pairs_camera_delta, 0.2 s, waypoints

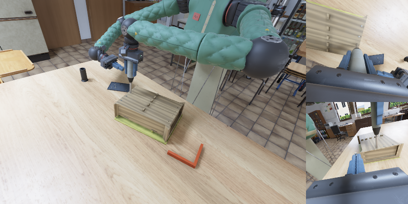R -192 -205 948, 84 50 -19, -47 52 -71, 2. L -115 -151 794, -10 78 61, -88 -36 31, 37. Base. Camera 621, 9 -77 -63

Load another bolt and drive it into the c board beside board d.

R: position x=+0 y=+0 z=+0 rotation rx=+0.3 ry=-0.3 rz=+0.0 grip=-1 | L: position x=+0 y=+2 z=+2 rotation rx=+0.1 ry=+0.4 rz=+0.4 grip=-10 | base forward=+0 left=+0 turn_left=+0.0
